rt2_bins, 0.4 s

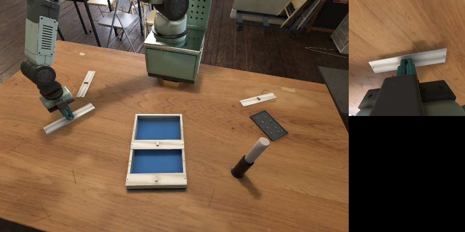R 425 -362 55, 1 0 -100, 83 -55 1, 7. Camera 777 154 651, -61 -11 -79, -22 97 4

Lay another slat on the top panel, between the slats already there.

0 144 194 149 127 128 98 255
